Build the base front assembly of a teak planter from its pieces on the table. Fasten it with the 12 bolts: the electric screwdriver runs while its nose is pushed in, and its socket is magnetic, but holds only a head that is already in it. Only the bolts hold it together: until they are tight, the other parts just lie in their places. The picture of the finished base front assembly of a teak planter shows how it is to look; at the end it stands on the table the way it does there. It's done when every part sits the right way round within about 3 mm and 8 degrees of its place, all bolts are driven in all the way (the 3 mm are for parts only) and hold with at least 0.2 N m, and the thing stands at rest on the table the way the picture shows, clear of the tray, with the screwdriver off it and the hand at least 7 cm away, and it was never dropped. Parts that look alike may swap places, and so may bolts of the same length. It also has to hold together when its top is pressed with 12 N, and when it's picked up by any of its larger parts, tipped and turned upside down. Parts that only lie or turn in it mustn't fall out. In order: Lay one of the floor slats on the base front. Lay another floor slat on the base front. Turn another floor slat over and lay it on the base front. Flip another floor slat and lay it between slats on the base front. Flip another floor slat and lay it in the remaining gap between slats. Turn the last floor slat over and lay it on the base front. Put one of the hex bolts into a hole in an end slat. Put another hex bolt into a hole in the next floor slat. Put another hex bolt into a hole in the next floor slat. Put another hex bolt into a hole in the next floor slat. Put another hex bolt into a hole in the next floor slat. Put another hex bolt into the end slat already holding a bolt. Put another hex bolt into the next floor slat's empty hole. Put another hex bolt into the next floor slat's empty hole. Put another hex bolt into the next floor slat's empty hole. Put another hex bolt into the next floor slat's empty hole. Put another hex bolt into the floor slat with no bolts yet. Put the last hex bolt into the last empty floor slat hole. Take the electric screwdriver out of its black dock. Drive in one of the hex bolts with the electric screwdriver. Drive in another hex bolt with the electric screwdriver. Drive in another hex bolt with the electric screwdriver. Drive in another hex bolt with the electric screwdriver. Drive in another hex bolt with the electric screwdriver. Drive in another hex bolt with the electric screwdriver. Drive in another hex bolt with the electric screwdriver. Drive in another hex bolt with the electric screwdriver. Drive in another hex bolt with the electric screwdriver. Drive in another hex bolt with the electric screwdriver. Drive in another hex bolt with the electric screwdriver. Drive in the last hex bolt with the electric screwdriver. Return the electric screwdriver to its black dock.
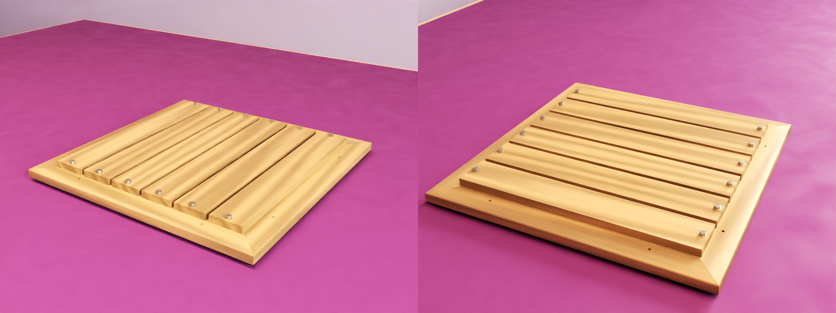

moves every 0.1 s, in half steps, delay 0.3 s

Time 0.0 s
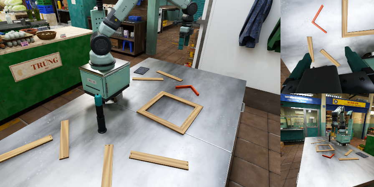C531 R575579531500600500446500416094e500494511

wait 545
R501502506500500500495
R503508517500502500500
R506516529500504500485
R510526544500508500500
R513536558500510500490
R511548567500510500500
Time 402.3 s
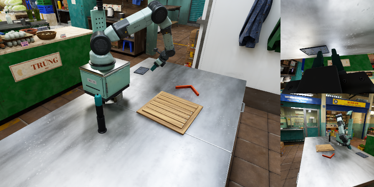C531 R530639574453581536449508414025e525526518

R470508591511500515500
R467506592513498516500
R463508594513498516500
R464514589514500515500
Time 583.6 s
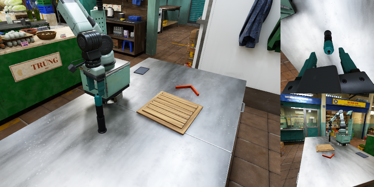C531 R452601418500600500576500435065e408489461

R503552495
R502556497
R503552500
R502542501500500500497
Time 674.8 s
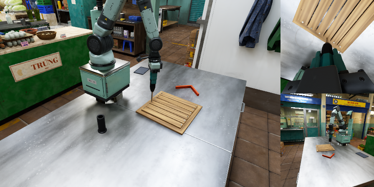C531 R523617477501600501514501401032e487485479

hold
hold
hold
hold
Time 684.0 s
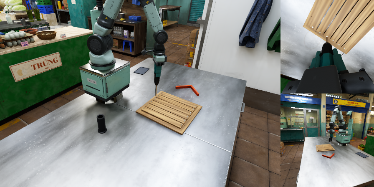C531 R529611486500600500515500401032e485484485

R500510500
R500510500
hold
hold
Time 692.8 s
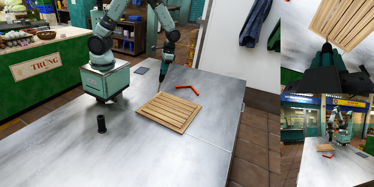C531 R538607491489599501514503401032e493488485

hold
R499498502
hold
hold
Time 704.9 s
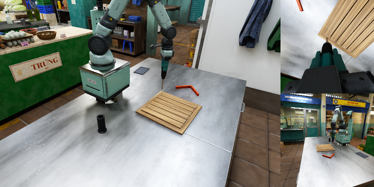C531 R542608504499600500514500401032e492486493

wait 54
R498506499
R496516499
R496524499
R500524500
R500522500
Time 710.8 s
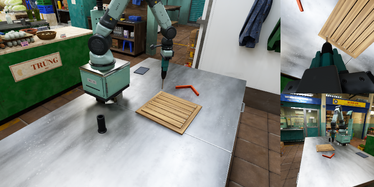C531 R542608503499600500514500401032e492487493

R500518500
R500514500
R500512500
R500510500
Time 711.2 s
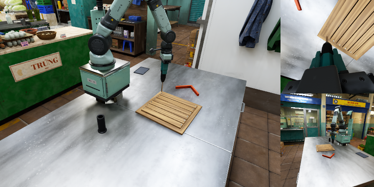C531 R542614503499600500514500401032e496489493

hold
hold
R498506499
R498508499
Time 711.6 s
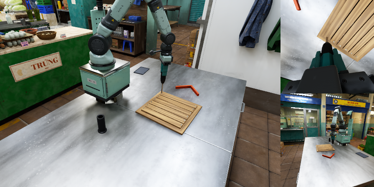C531 R542616503499600500514500401032e498490494

hold
R497506500
R497508500
hold
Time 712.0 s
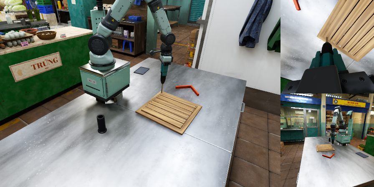C531 R542616503499600500514500401032e498490493

hold
hold
R498508499
hold
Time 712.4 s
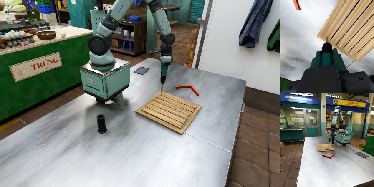C531 R542617503499600500514500401032e498490494

R497508500
hold
hold
R498508499500500500500
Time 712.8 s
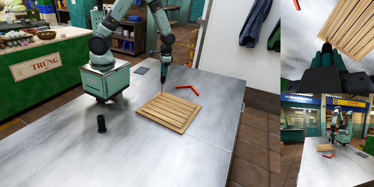C531 R542617503499600500514500401032e498491493

hold
hold
R497508500
hold
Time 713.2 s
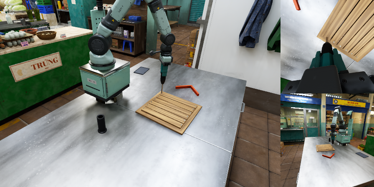C531 R542617503499600500514500401032e498491494

hold
R498508499
hold
R498510499
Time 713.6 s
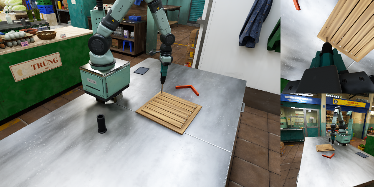C531 R542617503500600500514500401032e498491494

hold
R497508500
hold
hold
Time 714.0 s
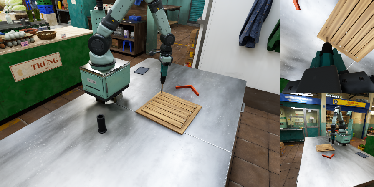C531 R542617503500600500514500401032e498491494

R498508499
hold
hold
hold
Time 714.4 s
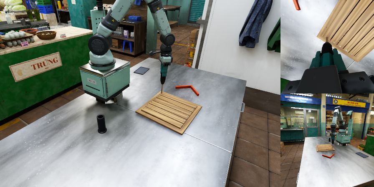C531 R542617503500600500514500401032e498491494

R497510500
hold
R498508499
hold
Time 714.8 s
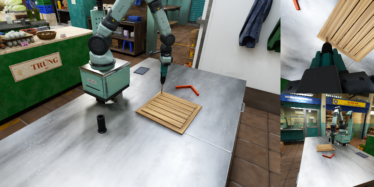C531 R542617503500600500514500401032e498491494

hold
hold
R497508500
hold
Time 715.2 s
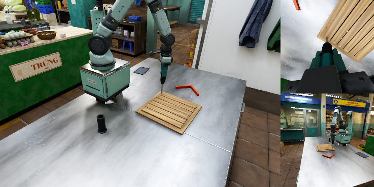C531 R542618503500600500514500401032e499491494

hold
R498508499
hold
hold
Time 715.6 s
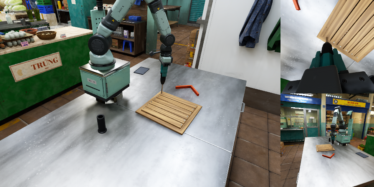C531 R542618503500600500514500401032e499491494

R497508500
hold
hold
R498508499
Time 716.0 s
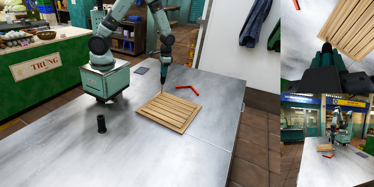C531 R542618503500600500514500401032e499491494

hold
hold
hold
R497508500
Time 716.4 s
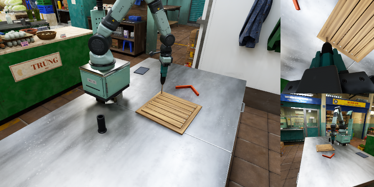C531 R542618503500600500514500401032e499491494

hold
hold
R498508499
hold
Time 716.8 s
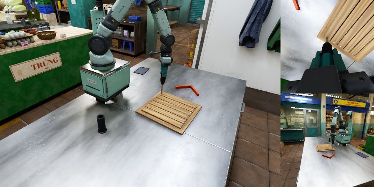C531 R542618503500600500514500401032e499491494

hold
hold
hold
hold
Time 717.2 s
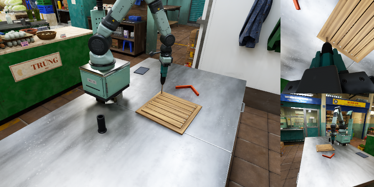C531 R542618503500600500515500401032e499491494

hold
hold
hold
hold
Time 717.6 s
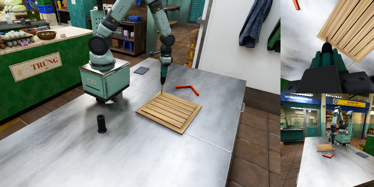C531 R542618503500600500514500401032e499491494

hold
hold
hold
hold
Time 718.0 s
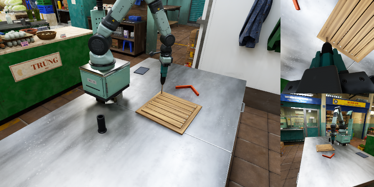C531 R542618503500600500514500401032e499491494

hold
hold
hold
hold
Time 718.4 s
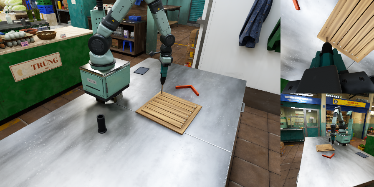C531 R542618503500600500514500401032e499491494

hold
hold
hold
hold
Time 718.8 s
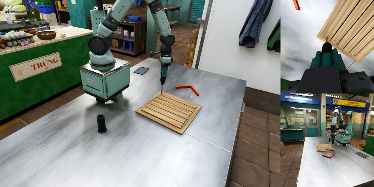C531 R542618503500600500514500401032e499491494

hold
hold
hold
hold
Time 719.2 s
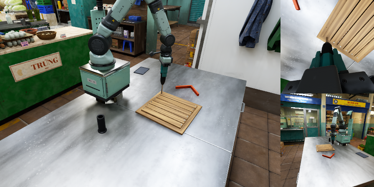C531 R542618503500600500514500401032e499491494

hold
hold
hold
hold
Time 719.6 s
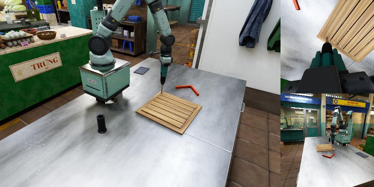C531 R542618503500600500514500401032e499491494

hold
hold
hold
hold
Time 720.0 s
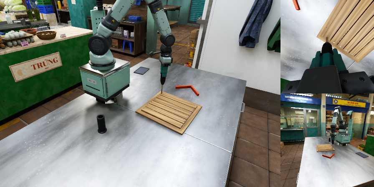C531 R542618503500600500514500401032e499491494

hold
hold
hold
hold
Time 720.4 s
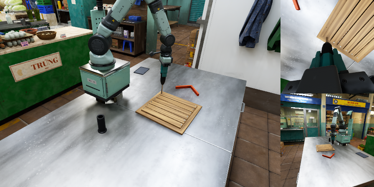C531 R542618503500600500514500401032e499491494

hold
hold
hold
hold
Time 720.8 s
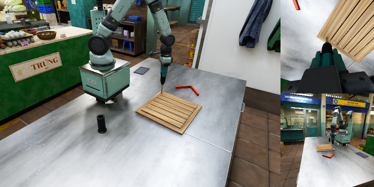C531 R542618503500600500514500401032e499491494

hold
hold
hold
hold
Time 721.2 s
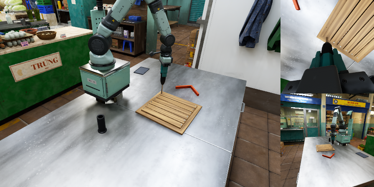C531 R542618503500600500514500401032e499491494

hold
hold
R506504502498500506500
R518498503497500518500
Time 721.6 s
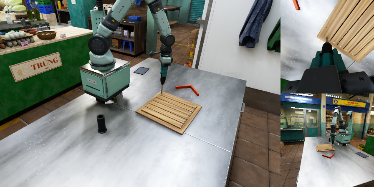C531 R542618503500600500514500401032e499491494

R529500504498500528500
R537506504498500533500
R539510503498500533500
R538510502497500532500
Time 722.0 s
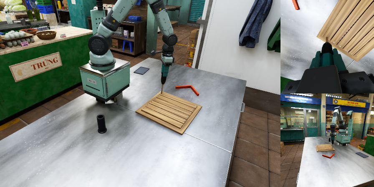C531 R544617504493600499515500401032e501493494

R526506501499500522500
R509500501
R499482502
R497462500500500497500
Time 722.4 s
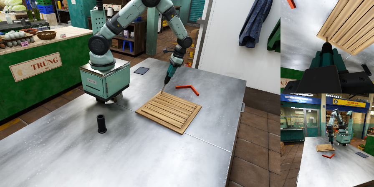C531 R553619504468595497514502401032e515506494

R504454491501502496500
R514458480500506493500
R530464465501508491500
R548470450501508488500
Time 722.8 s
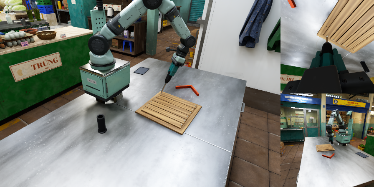C531 R554615505466594497514502401032e514505494

R558478438499510487500
R560484437499510487500
R558486436499512487500
R555486443499510487500
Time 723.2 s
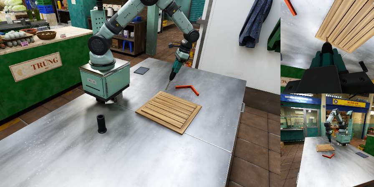C531 R560607497473596499509502400032e511502490

R558486446499510487500
R565488446499510484500
R565496446498510486500
R562504444498510486500
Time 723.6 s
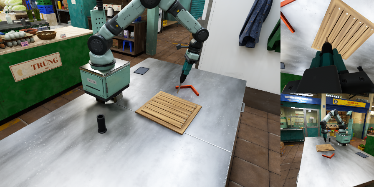C531 R573605484482598501501501400032e513505484

R552508451498510489500
R541508463500508490500
R526510474499506492500
R511514488
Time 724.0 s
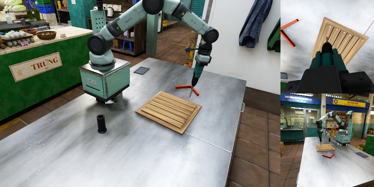C531 R587604472493600501493500400032e517511479

R503512500500500497500
hold
hold
hold
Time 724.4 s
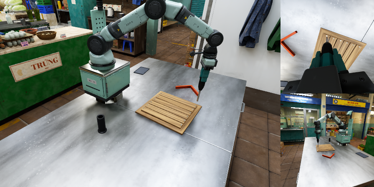C531 R593607466498600500489500401032e520516477

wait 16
R500500500
R497510500
R494522501
R494528501
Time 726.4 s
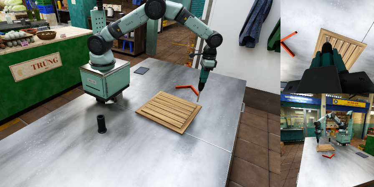C531 R593608466499600500489500401032e520516477

R497526500
R500524500
R500520500
R500516500
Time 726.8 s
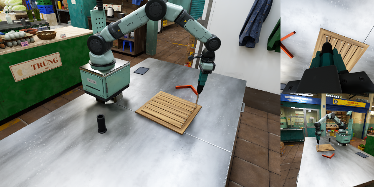C531 R592612466499600500489500401032e521517476

R500512500
R500510500
hold
hold
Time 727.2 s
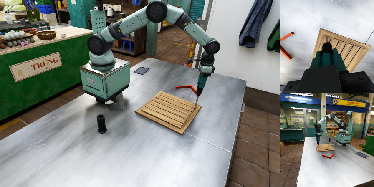C531 R592616466499600500489500401032e522519476

R498510499
hold
hold
R497510500
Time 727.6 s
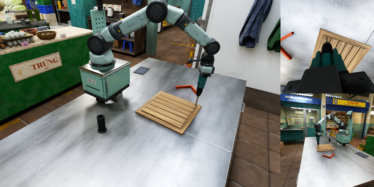C531 R592617466499600500489500401032e522519476

hold
hold
hold
R500512500
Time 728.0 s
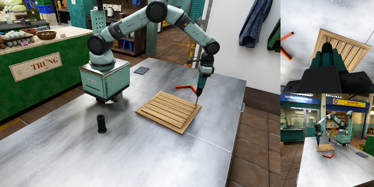C531 R592617466499600500489500401032e522519476

hold
hold
R497510500
hold
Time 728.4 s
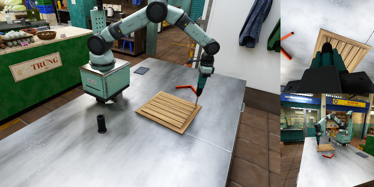C531 R592617466499600500489500401032e522519476

hold
R498512499
hold
hold
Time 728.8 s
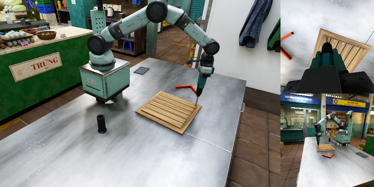C531 R592617466499600500489500401032e522519476

hold
hold
hold
hold
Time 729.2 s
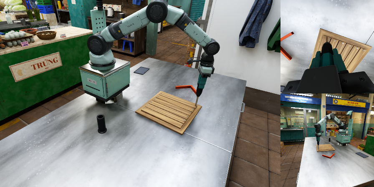C531 R592617466499600500489500401032e522519476

hold
hold
hold
R499512502
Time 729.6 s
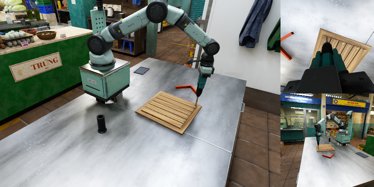C531 R592617466499600500489500401032e522519476

hold
hold
hold
hold
